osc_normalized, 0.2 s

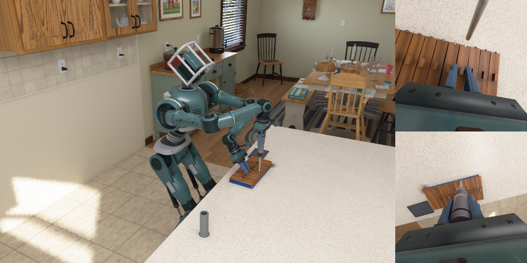R 531 -79 238, 0 0 -100, -6 -100 0, 33. L 462 -77 46, 59 -2 -81, -4 -100 0, 18. Base. Camera 1035 -1652 985, -45 80 -39, 87 49 0

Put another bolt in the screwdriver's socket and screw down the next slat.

[0.000, 0.000, 0.000, 0.000, 0.000, 0.000, 1.00, -0.004, -0.002, 0.030, 0.000, 0.000, 0.000, 0.67, 0.000, 0.000, 0.000]
